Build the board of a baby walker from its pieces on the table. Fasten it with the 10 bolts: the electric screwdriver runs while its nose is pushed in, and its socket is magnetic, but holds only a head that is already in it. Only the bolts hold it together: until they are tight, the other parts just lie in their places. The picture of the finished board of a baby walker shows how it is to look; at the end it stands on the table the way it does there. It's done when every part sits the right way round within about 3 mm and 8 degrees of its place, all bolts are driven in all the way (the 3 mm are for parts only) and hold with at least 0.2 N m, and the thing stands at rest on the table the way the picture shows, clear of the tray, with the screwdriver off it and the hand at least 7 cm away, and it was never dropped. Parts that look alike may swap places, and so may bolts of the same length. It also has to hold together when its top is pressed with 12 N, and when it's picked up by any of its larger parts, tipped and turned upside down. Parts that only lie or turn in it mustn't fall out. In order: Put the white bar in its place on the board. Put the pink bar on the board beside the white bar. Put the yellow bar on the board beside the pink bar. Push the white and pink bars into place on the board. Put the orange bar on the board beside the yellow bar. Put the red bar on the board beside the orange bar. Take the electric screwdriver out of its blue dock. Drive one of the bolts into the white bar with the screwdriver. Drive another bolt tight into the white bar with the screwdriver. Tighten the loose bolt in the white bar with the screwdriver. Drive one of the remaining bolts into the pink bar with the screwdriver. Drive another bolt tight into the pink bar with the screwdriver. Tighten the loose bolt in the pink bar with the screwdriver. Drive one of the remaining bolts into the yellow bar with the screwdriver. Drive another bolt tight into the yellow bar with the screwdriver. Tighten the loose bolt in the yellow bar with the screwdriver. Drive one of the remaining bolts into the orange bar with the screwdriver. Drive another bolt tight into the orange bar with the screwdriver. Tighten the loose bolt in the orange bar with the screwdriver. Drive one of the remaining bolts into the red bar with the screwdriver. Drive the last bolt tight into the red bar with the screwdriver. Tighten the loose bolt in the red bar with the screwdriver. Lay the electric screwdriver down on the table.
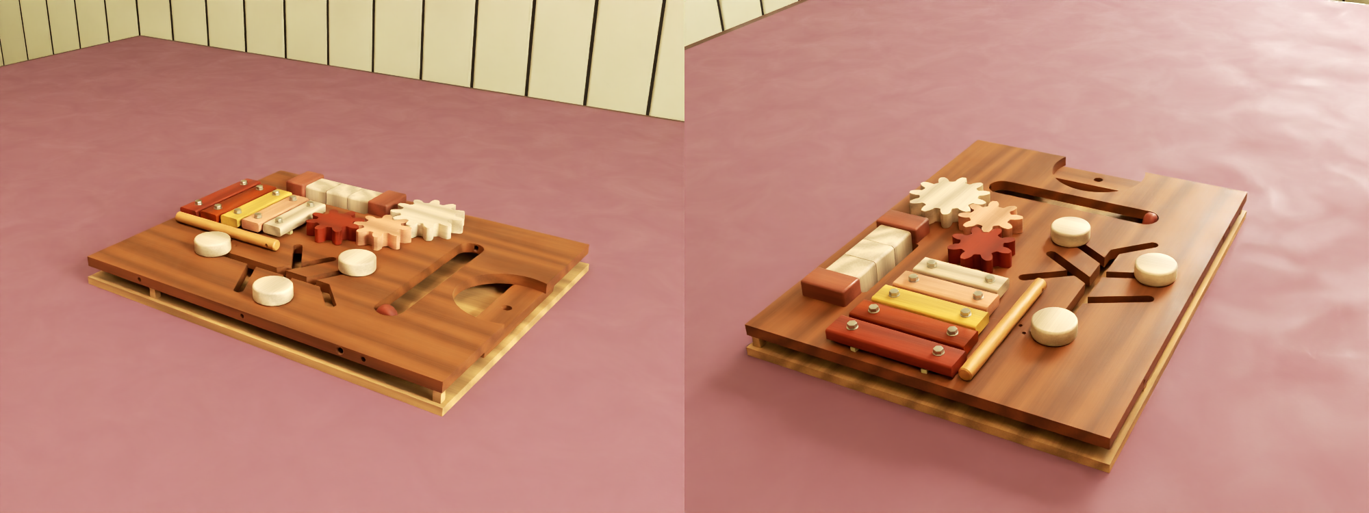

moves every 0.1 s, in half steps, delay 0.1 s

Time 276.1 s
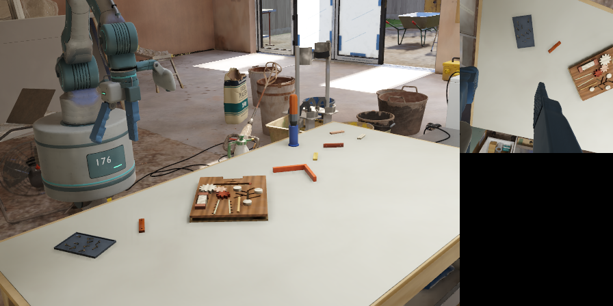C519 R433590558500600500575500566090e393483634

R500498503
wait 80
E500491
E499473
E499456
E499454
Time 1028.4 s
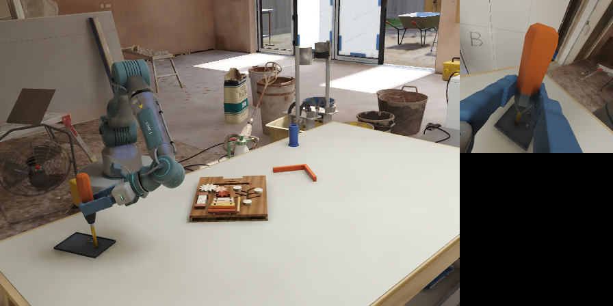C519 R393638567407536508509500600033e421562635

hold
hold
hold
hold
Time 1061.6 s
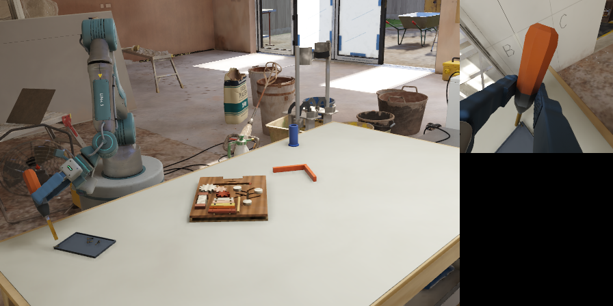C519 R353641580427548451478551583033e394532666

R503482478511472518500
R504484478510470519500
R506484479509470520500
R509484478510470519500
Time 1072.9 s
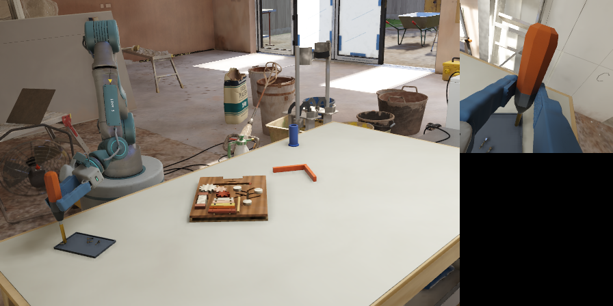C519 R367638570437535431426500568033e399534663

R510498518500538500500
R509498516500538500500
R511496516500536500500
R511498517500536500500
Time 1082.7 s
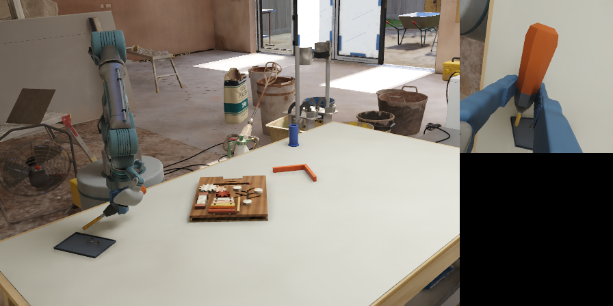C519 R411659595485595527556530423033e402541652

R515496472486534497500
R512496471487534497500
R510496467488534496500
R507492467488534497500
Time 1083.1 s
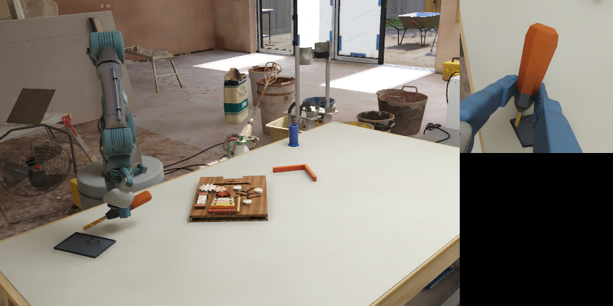C519 R414659588493598520535521409033e401541651

R504492466487534495500
R501490468487534494500
R498490468489534496500
R496488466489534495500
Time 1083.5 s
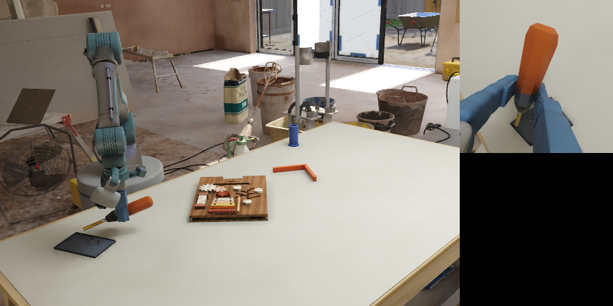C519 R414658580501599512510512401033e399541651

R495488469491534494500
R491488469491534493500
R489488470490534494500
R486486469492534494500
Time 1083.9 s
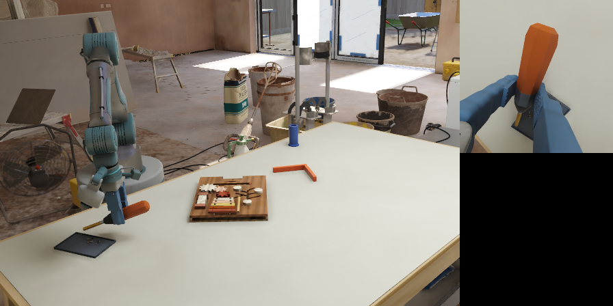C519 R413657573507600504485505401033e397542650

R484486470491536493500
R482486471492536491500
R480486474491534492500
R476484475493534492500
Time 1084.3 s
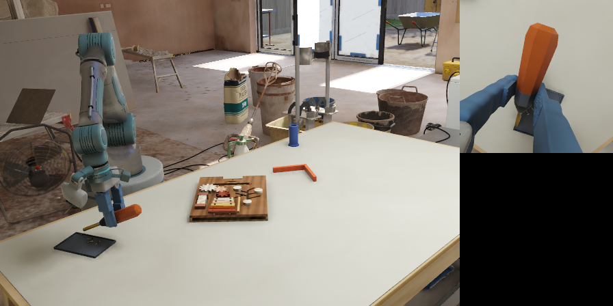C519 R409655567512599497462502407033e394542650

R478486479494534492500
R480490483495526494500
R485496491495518496500
R489496495496510498500
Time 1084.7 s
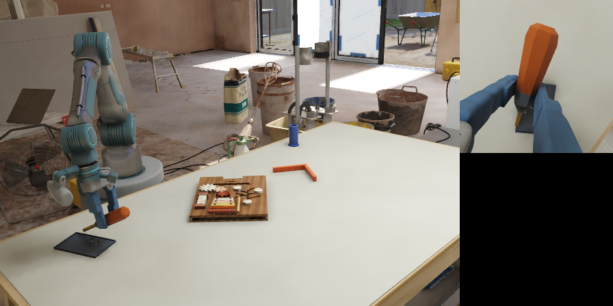C519 R404654562516598489442500419033e391541651

hold
hold
hold
R501494502502500499500
hold
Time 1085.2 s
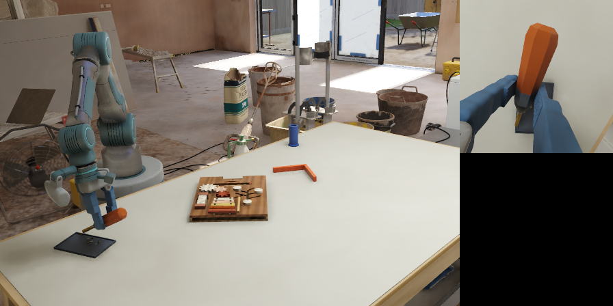C519 R404654561516598488440500420033e391541651

hold
hold
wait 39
R501490504499498498500
R500480507498496494500
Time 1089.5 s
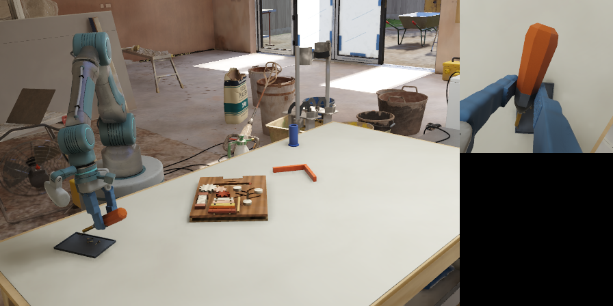C519 R404654561516598488441500420033e391541651

R501470512498492487500
R500468517498484480500
R497470521495480475500
R496470524494478471500
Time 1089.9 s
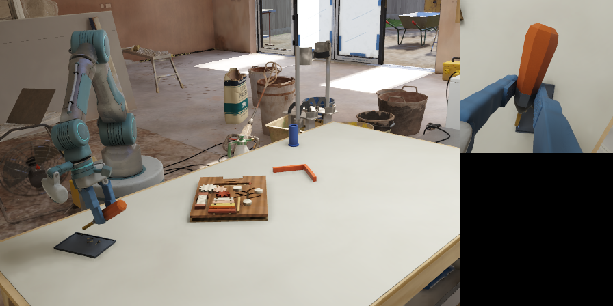C519 R404649564528595488448505415033e387539654

R495468524495478471500
R494470523496478471500
R491474524496476471500
R488476524495476472500
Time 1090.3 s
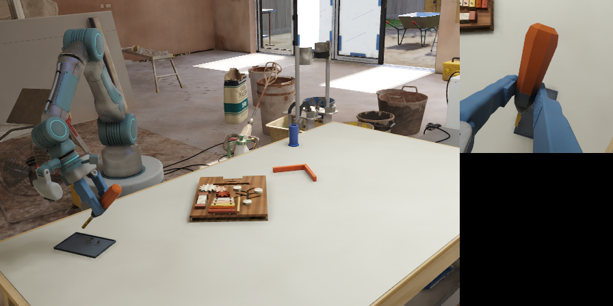C519 R403643568549587491465510407033e381538655

R485476524494478470500
R482476524495478470500
R481478523495478470500
R480480523496478470500
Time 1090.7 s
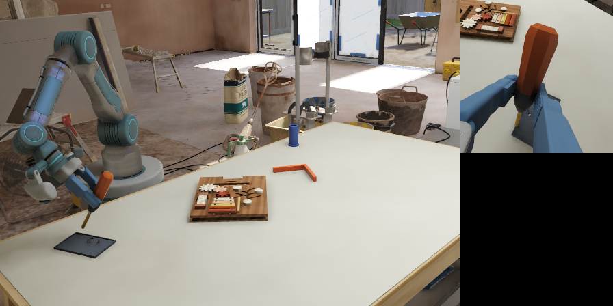C519 R400639573568574497484511402033e374541652

R480480524495478470500
R476482521495478472500
R478484520496476472500
R477488519495476470500
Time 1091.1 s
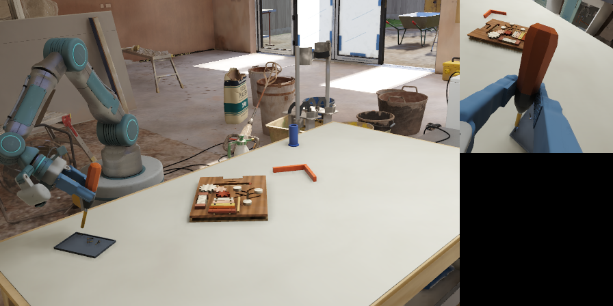C519 R395636576580560505500509400033e369545649

R476490518496478470500
R475490516496478472500
R478494514497480475500
R484502512497486481500
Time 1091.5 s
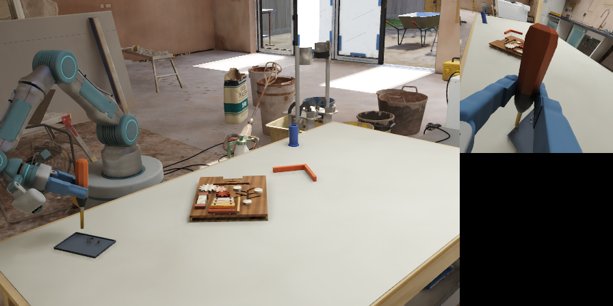C519 R390634579589542518518503402033e362553641

R492504509498492489500
hold
hold
R499494502
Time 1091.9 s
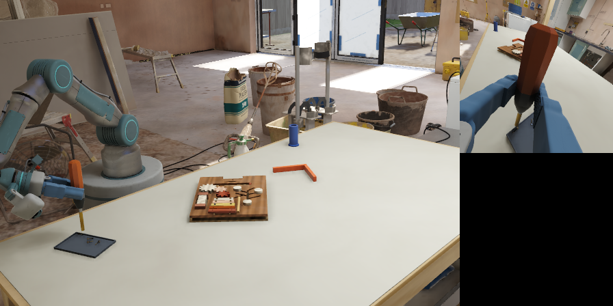C519 R388635581591534524526499403033e359558637

hold
hold
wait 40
R499496502
R498498499500508500500
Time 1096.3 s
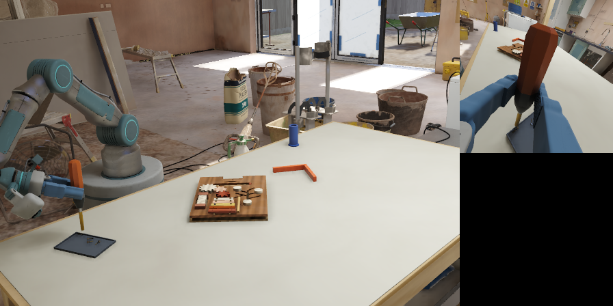C519 R388635581591535524525500403033e359558637

R495500495500516500500
R496498493500520500500
R495500493500520500500
R497502495500514500500
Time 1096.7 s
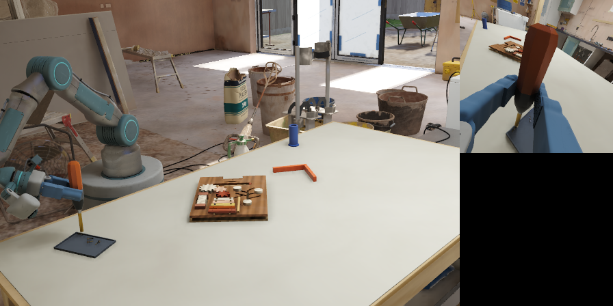C519 R387636579593535512512500401033e358556640

R498502500500508500500
hold
R500498502
hold
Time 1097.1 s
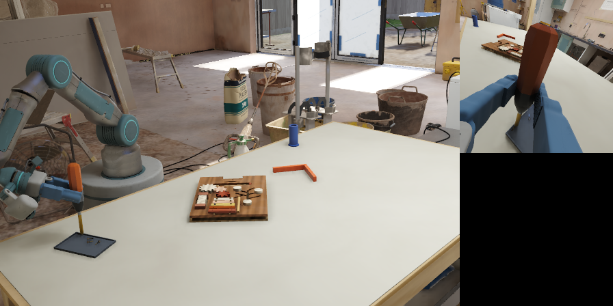C519 R387637578593535508509500400033e357555641

R500498504
R500498504
R500498504
R500500502
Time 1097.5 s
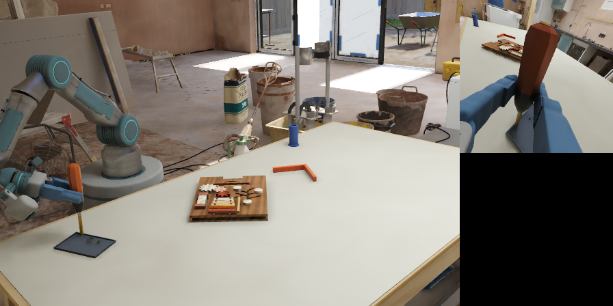C519 R387638578593535508509500400033e357556641

hold
R500496502
hold
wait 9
R498498502500504500500
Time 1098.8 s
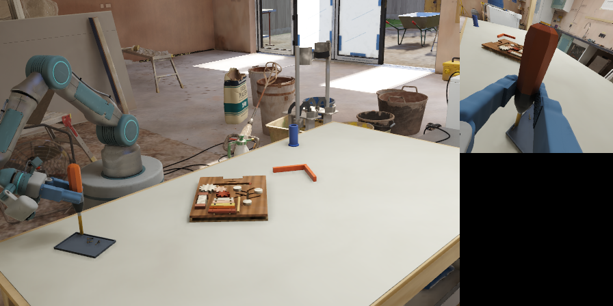C519 R387638578593535508509500400033e357556640

R496498502500512500500
R494498502500522500500
R492496502500528500500
R490498502500528500500
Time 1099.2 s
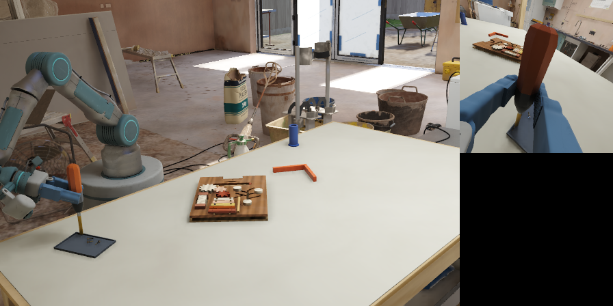C519 R386638578594534495494500400033e357552645

R490498501500524502500
R494498501500516502500
hold
R498496502500502500500
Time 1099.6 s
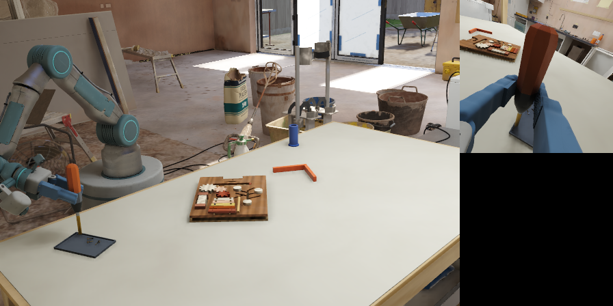C519 R384638578592535483482499402033e357549649

hold
hold
hold
hold
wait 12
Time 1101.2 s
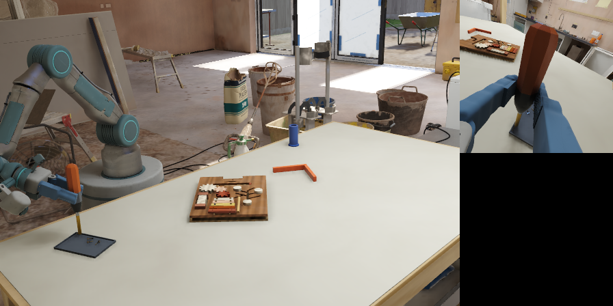C519 R384638578592535483482499402033e357549649

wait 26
R500492502
R502488502502502502500
R506482501503502506500
R514484497504506511500
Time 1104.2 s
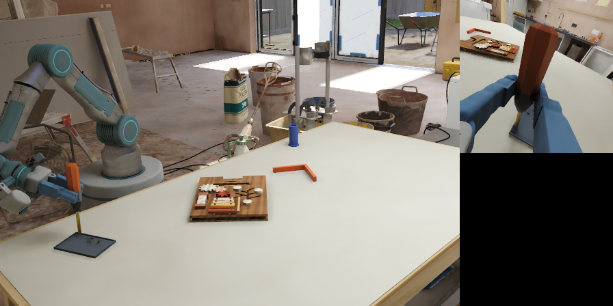C519 R384637577592536482481500402033e357548649

R521492492508510521500
R528498488512512526500
R529502485513512530500
R529506486512512530500
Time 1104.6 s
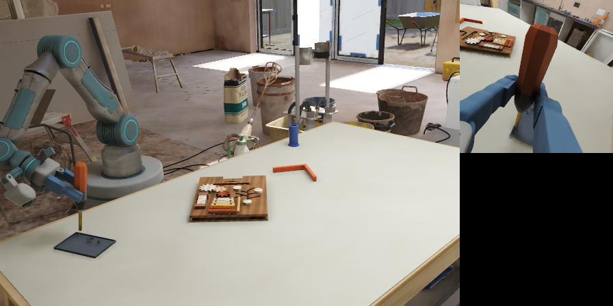C519 R390637574582554479473504404033e366541655

R527506485513512529500
R527508485512514530500
R526510484513514529500
R525514486514514529500
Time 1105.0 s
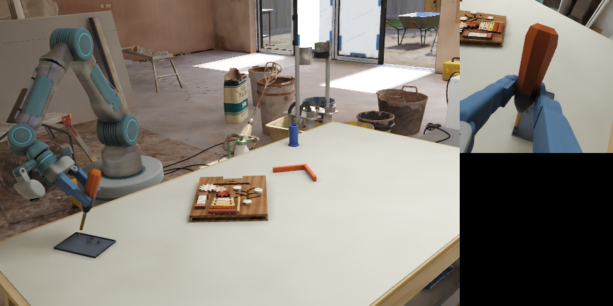C519 R396640571565572478462506408033e375537659

R522516484513512529500
R520518486511512528500
R520518486511512528500
R518520486513514529500
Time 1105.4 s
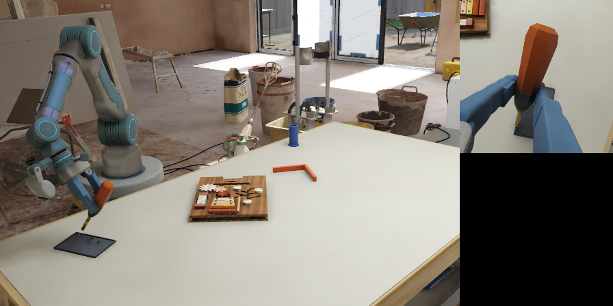C519 R401645567546587480452505412033e382536659

R516522487513514529500
R512524489511512528500
R509522488511512526500
R506522491510510522500
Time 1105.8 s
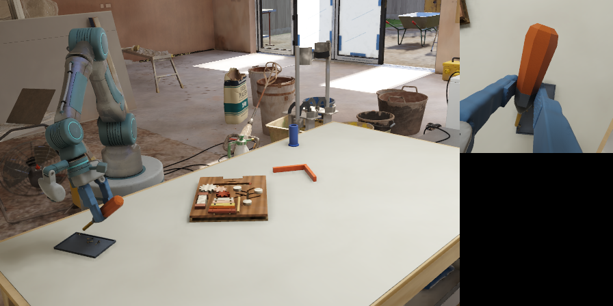C519 R404651564525596486443502418033e388539654

R506520494506508515500
R502510496501504509500
hold
hold
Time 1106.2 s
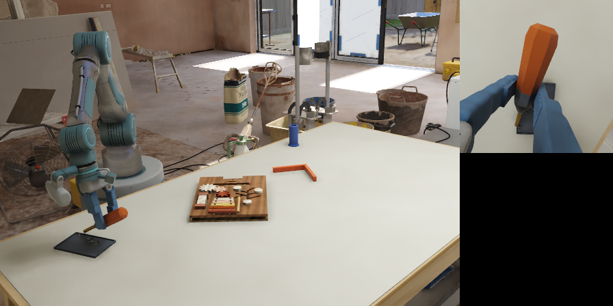C519 R404654562516598488441500420033e391540651

hold
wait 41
R500496503
R498496501
R496498501502500499500
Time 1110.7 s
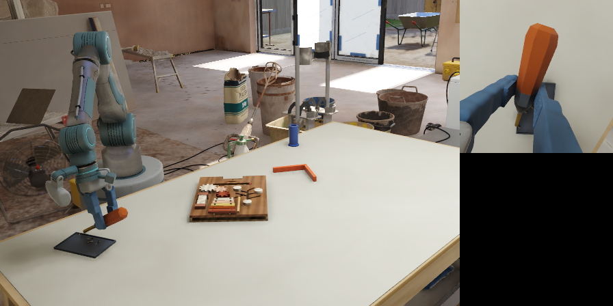C519 R404654562516598488441500420033e391541651

R493500498502498499500
R494500495
R495500496500498500500
R496502501
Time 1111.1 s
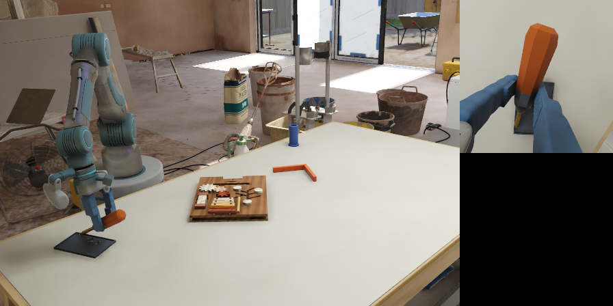C519 R403656561517598489442501419033e390542649

R495504506
R497502510501500502500
R499502508502500503500
R500504507503500505500
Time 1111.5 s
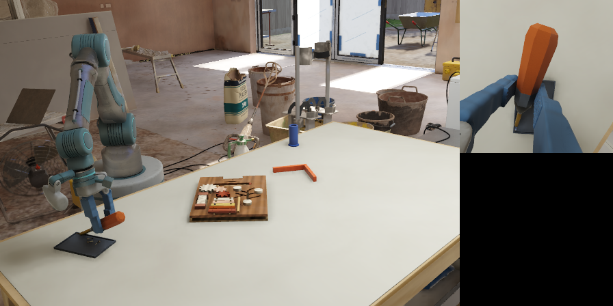C519 R402657562515598490442500419033e390542649

R499506506503500505500
R499506506505500507500
R501514504508502511500
R504522502513502518500
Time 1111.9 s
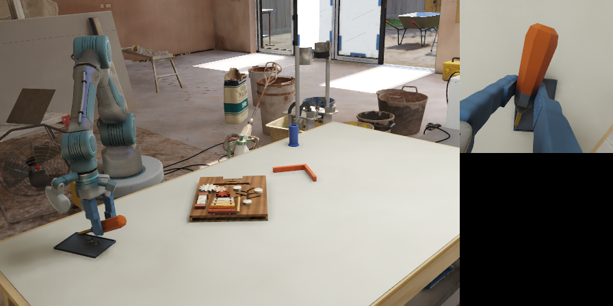C519 R402660562507600494442499418033e392544646

R504528502516502518500
R502526503514502517500
R501516504510502510500
R499506506502502503500
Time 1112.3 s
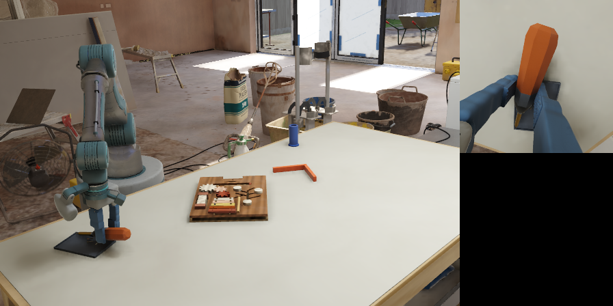C519 R403665561493600505442500418033e397550639

hold
hold
hold
hold
R499500506
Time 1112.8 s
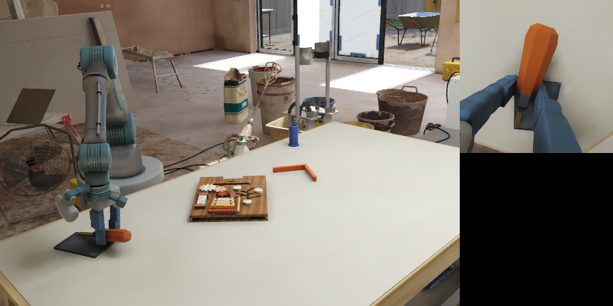C519 R403665561493600505442500418033e397550639

hold
R497502507
hold
R495500506
hold
R495500506
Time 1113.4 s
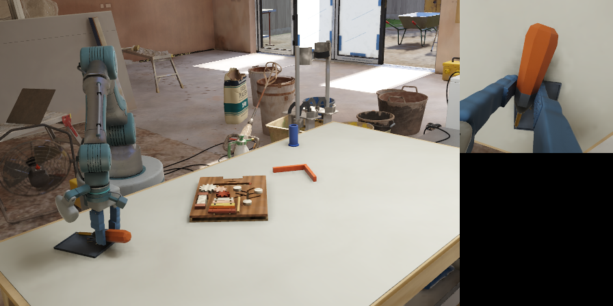C519 R402665562493600505442500419033e397551639

R496500508
hold
hold
hold
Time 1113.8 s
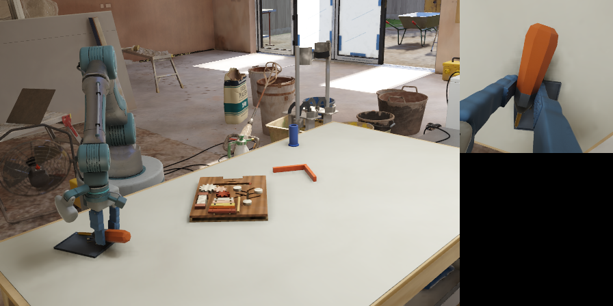C519 R402665562493600505442500418033e397550639

R499498506
hold
R500496507
hold
